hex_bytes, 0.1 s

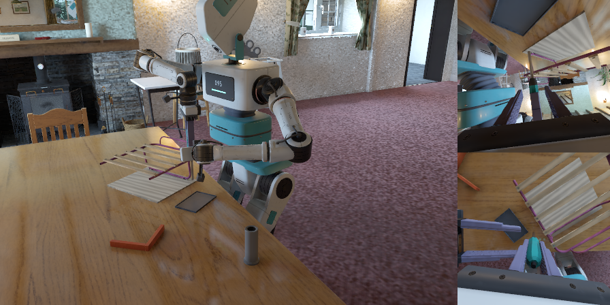R -161 519 1497, 0 100 0, -25 0 97, 28. L -148 531 1447, -24 31 92, -97 0 -25, 59. Base. Camera 1477, -1 35 94, 100 2 0

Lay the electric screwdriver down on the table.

800800800800800800FFF8027FF81080080080084D800800800
